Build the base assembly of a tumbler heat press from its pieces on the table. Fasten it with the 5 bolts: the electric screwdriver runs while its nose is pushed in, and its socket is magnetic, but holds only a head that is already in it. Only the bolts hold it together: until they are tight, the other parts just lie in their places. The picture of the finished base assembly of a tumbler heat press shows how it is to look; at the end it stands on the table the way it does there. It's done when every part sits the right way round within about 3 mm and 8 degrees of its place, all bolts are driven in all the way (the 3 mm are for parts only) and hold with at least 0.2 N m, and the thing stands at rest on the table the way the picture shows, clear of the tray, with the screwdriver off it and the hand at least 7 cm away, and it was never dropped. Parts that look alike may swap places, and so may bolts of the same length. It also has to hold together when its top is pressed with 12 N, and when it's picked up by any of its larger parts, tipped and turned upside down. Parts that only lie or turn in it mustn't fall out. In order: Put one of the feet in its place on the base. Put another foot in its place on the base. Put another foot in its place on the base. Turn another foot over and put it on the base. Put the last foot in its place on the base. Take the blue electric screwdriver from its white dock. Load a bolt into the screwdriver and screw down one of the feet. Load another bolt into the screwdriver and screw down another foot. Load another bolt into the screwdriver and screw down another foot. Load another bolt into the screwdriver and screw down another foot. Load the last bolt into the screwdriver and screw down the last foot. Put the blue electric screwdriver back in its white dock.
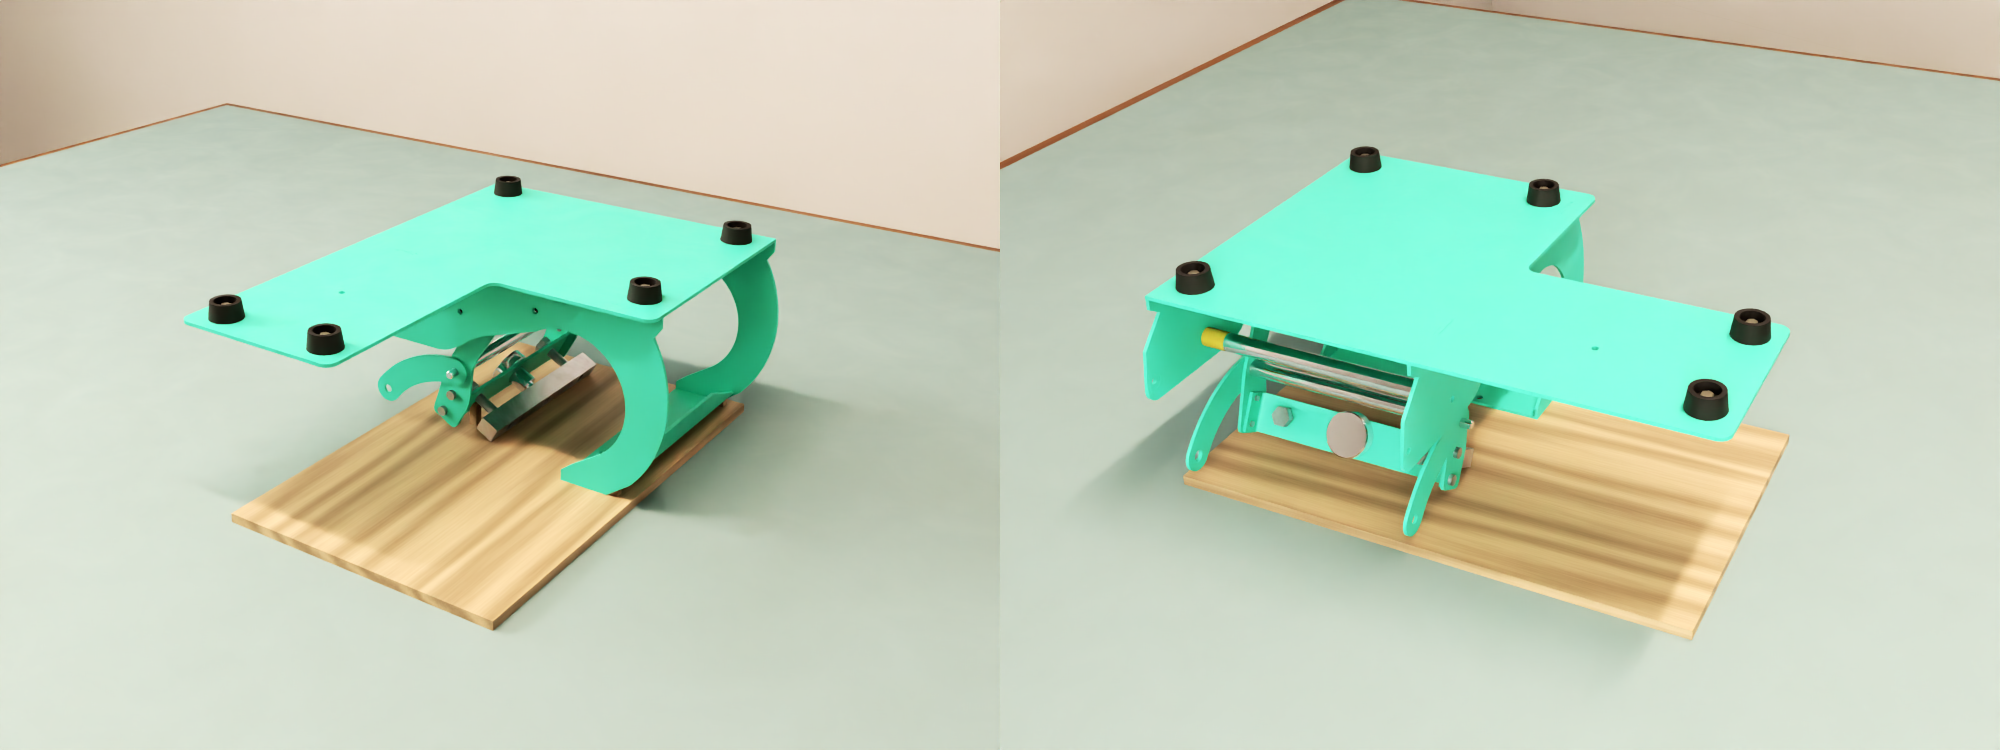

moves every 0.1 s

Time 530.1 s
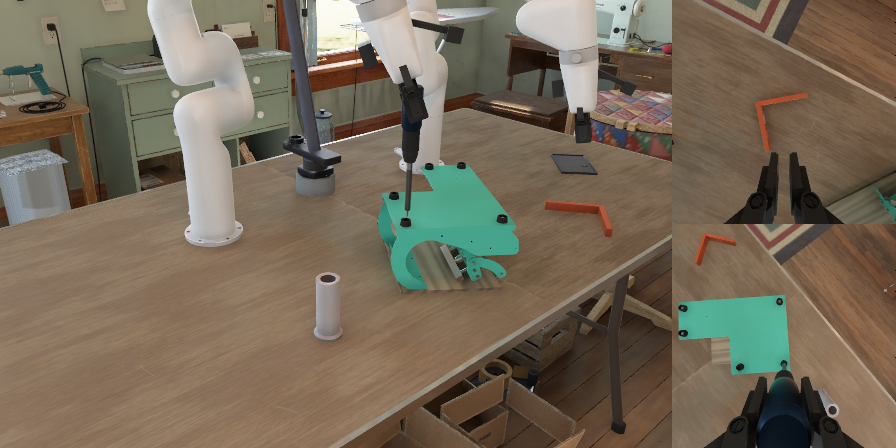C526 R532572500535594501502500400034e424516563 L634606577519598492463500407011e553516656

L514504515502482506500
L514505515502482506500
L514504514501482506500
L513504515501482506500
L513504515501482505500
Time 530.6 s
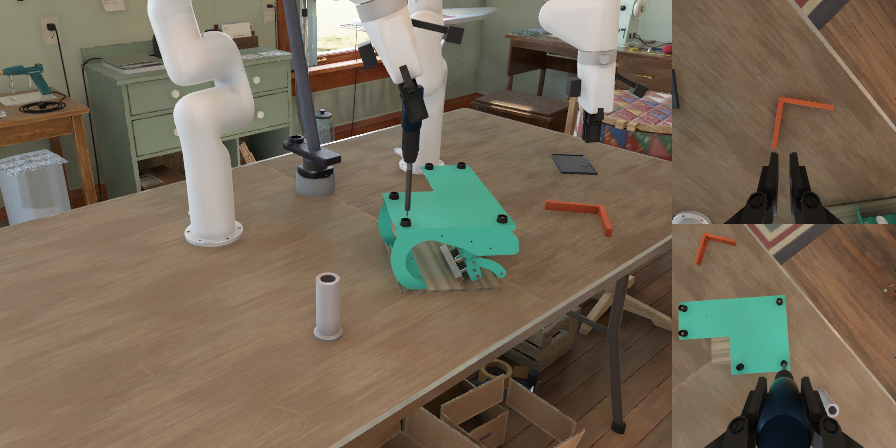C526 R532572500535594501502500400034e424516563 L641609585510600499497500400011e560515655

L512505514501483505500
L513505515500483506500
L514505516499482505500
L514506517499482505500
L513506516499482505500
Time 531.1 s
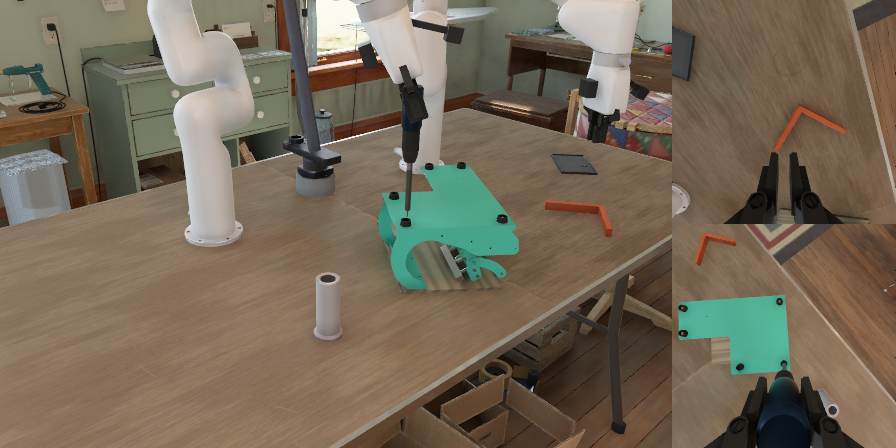C526 R532572500535594501502500400034e424516563 L648611592501600500526500403011e567516654

L513505517498481505500
L512506516498482504500
L512506516498482504500
L512507517498482504500
L512506516497482504500
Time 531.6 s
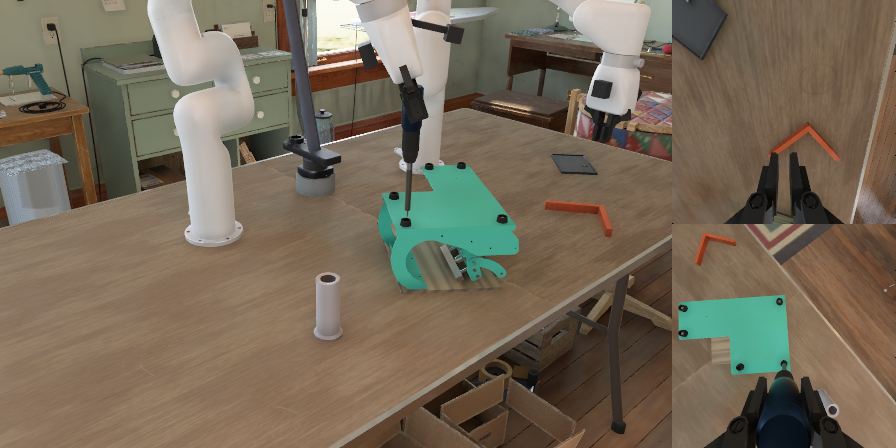C526 R532572500535594501502500400034e424516563 L655615602493600495560500420011e572517655

L511507515497482504500
L511507515497482503500
L512507515497482502500
L512507515497482502500
L513507517497481502500
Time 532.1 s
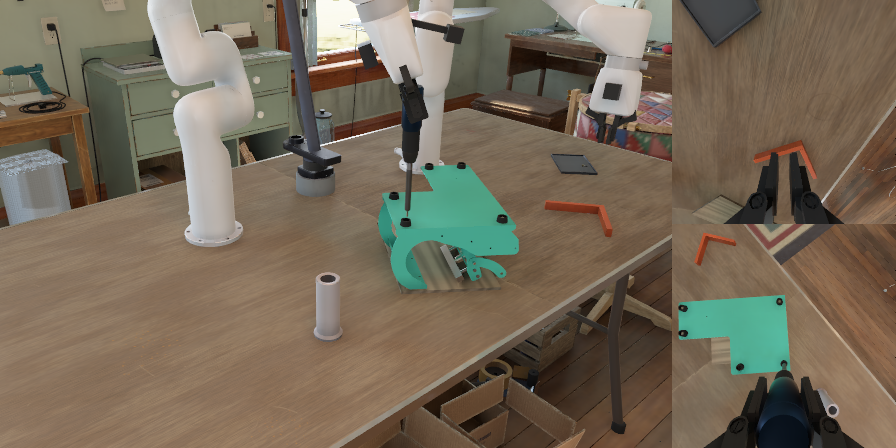C526 R532572500535594501502500400034e424516563 L661618610491599486583500445011e575517656

L513507517497481502500
L512508517496482502500
L511507517496482501500
L511508517497481501500
L511507516497481501500
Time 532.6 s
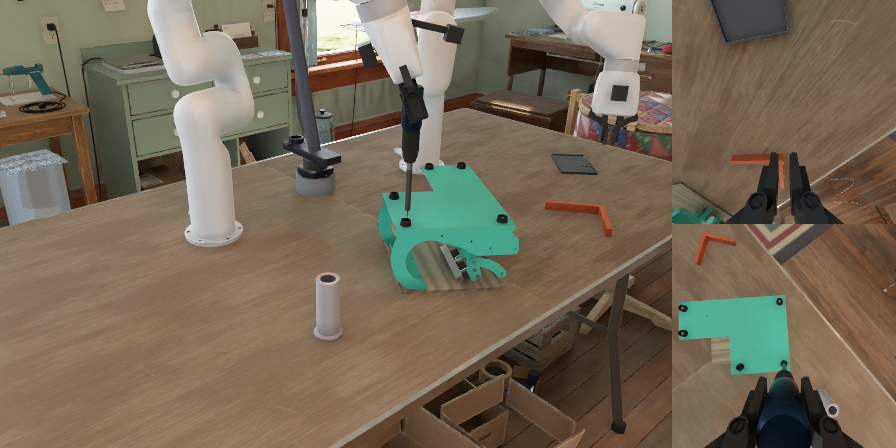C526 R532572500535594501502500400034e424516563 L668623619494597477597500477011e578518658

L511507518497481500500
L510506517497482500500
L509507516497482500500
L511508518497481500500
L509510518497481500500
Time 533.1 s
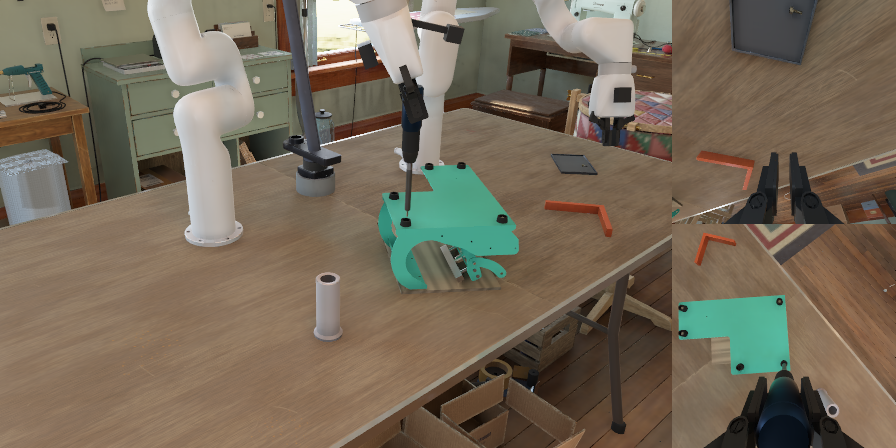C526 R532572500535594501502500400034e424516563 L673627629503596471599501512011e579518659

L508509516498482499500
L508509517498482499500
L507510518498482499500
L507509520498481499500
L507509519498481499500
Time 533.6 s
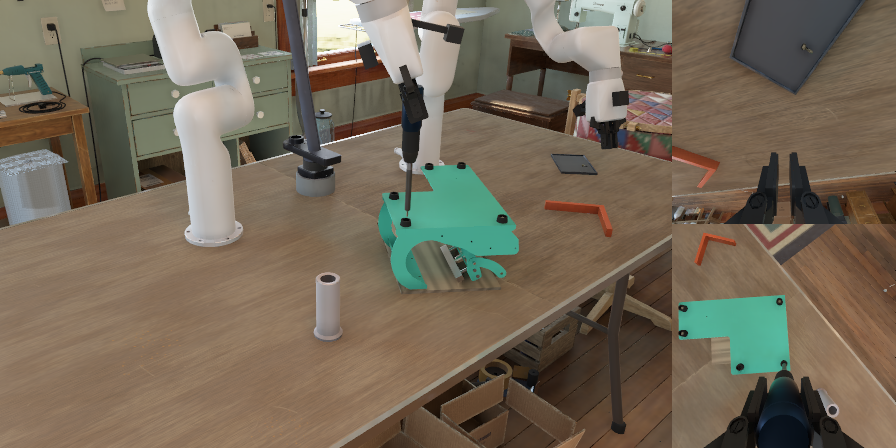C526 R532572500535594501502500400034e424516563 L677631639514594471589501545011e580518660

L506509520499481498500
L504510520499481498500
L504510520499481499500
L503511519499482499500
L501512519499481499500e504501505
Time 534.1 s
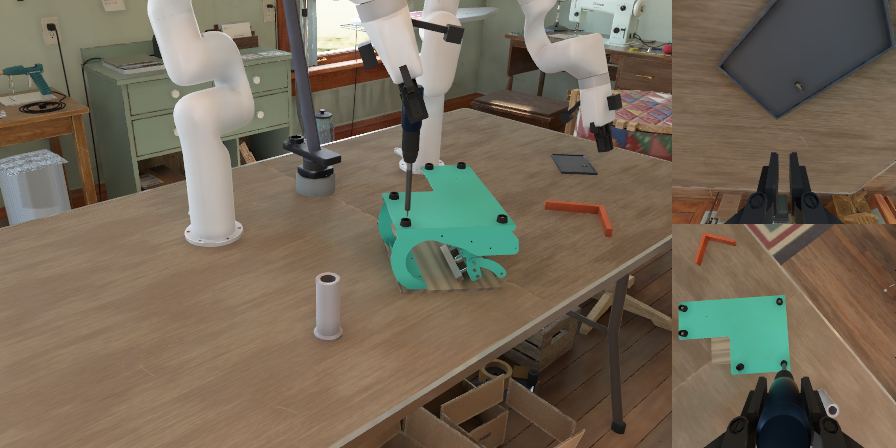C526 R532572500535594501502500400034e424516563 L679637650526593475568501573011e582519661

L499512519499481499500
L497512518500481499500
L495512515500483499500
L497507509500489499500
hold
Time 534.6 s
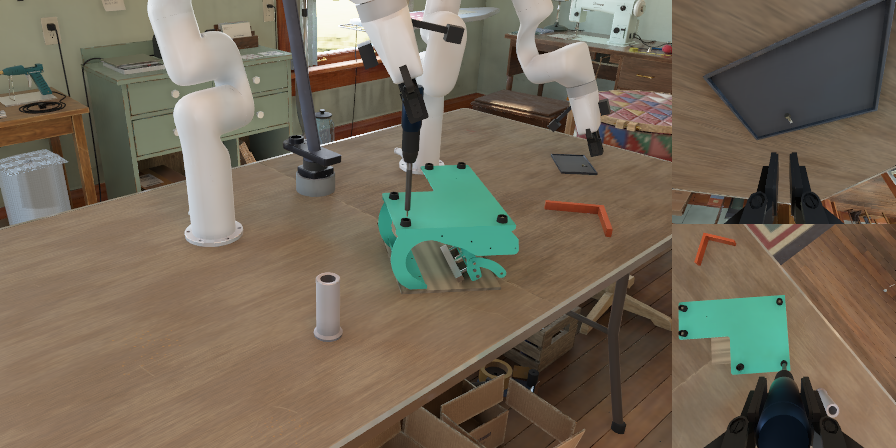C526 R532572500535594501502500400034e424516563 L678642657532593483546501589011e584519662

L500500500
hold
hold
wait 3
L499501501500498500500
L497505505500492500500
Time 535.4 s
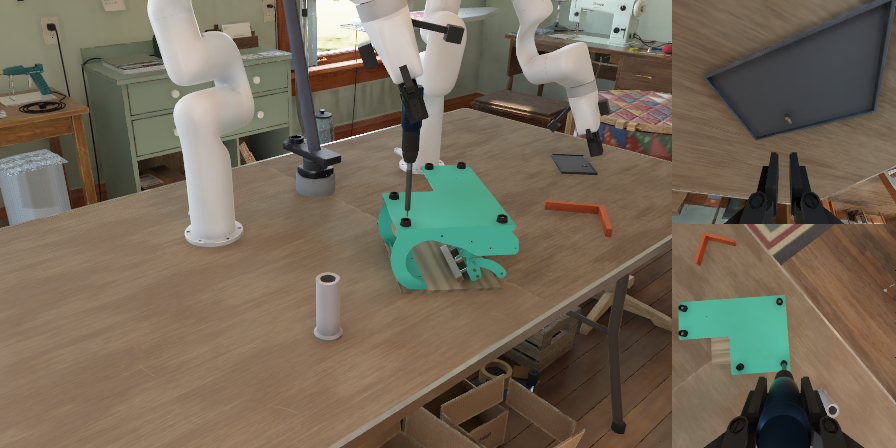C526 R532572500535594501502500400034e424516563 L677643658533593484543500590011e584519662

R499498501 L495508508500489499500
L495507508500491499500
L498503505500495500500
L499502502500497500500
hold
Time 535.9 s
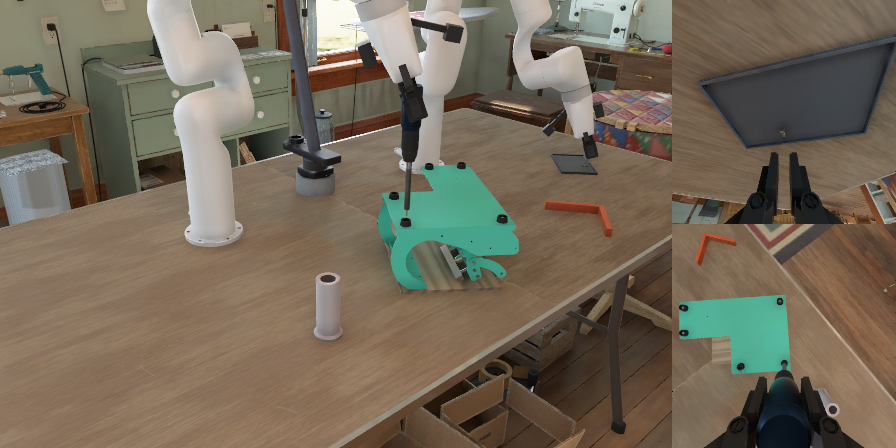C526 R532571501535594501502500400034e423516563 L676645660536593488532500595011e585520662

hold
hold
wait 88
R500500499
R500501499
R499503500
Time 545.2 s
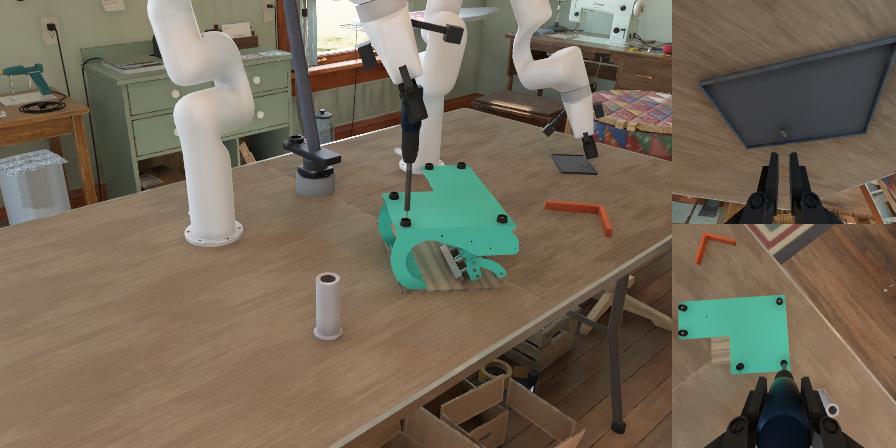C526 R532572500535594501502500400034e423516563 L676645660536593488532500595011e585520662

R499504500
R499504500
R499504500
R499504500
R500502500
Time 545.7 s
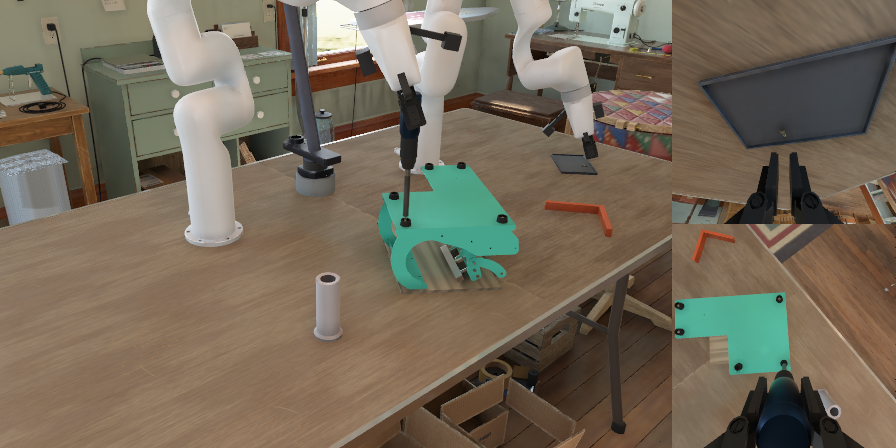C526 R531574500535594501502500400034e423516563 L676645660536593488532500595011e585520662

R500501500
R501501500
R501502500
R500499500
hold
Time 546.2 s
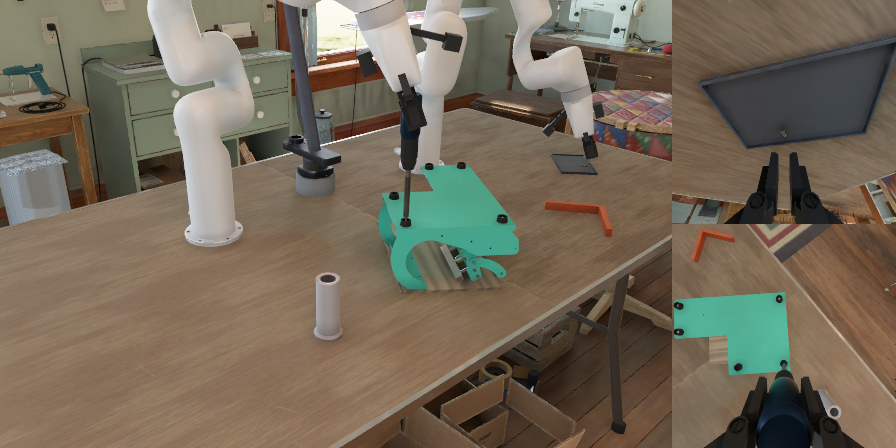C526 R531575500535594501502500400034e423516563 L676645660536593488532500595011e585520662

hold
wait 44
R501499501
R501500501
R501501501
R500501501
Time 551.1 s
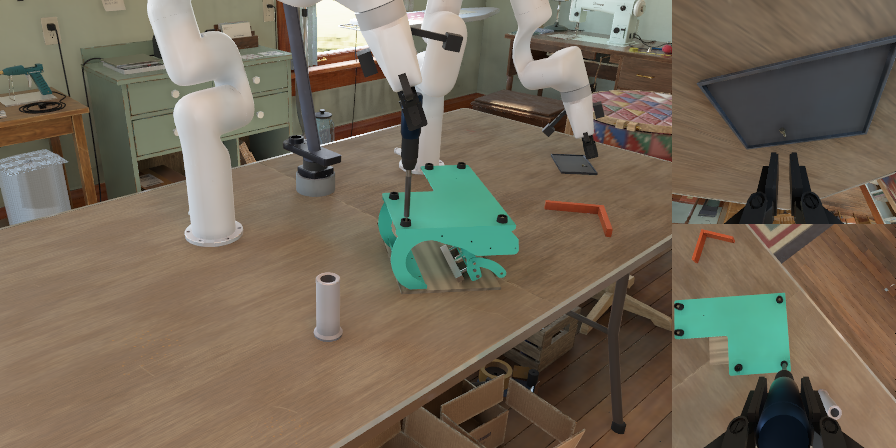C526 R532575501535594501502500400034e423516563 L676645660536593488532500595011e585520662

R500502501
hold
hold
hold
R500501500
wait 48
R499500500
hold
R498500501
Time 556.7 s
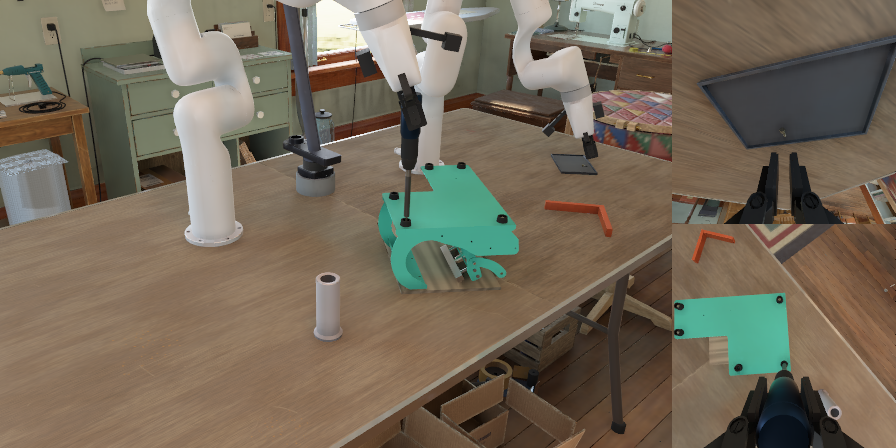C526 R531575501536593501502500400034e423516563 L676645660536593488532500595011e585520662

hold
hold
R500499500
hold
R501497499
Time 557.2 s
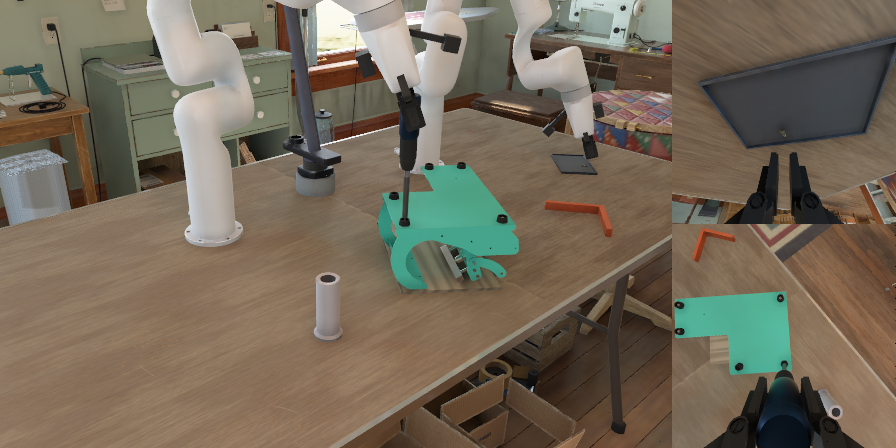C526 R531575501535594501502500400034e423516563 L676645660536593488532500595011e585520662

hold
R500500500
hold
hold
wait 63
R500500499
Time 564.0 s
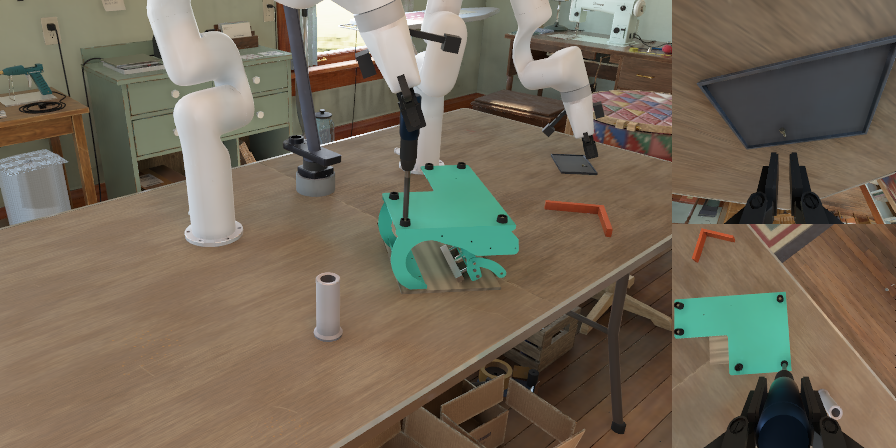C526 R531575501535594501502500400034e423516563 L676645660536593488532500595011e585520662

R500501499
R500502499
R500502500
R501501500
R501501500
